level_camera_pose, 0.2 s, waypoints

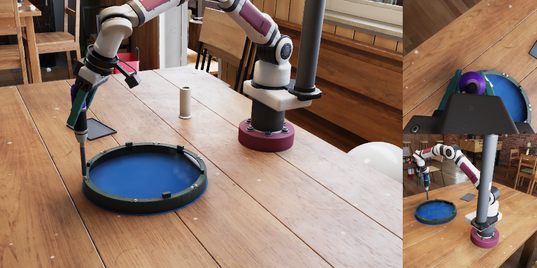R -272 391 951, -43 89 12, 27 0 96, 30. Camera 585, 1 41 91, 100 -3 0
R432598488457589512527500596030

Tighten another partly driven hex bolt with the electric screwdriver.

R432599488457590512527500596000
